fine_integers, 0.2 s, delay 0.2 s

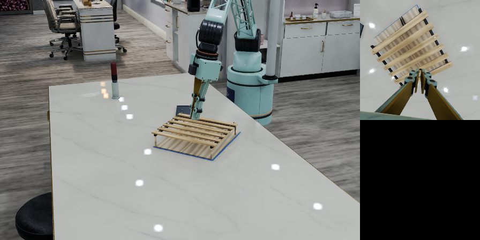R 615 773 155, 19 -2 -98, -11 99 -5, 6. Base. Camera 1115 2313 786, -25 -89 -38, -96 28 -1
61494,77266,15476,-1748,29514,-528,588,0,0,0

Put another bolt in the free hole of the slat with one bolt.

55658,83915,13539,-3325,31416,-671,573,1,-1,0
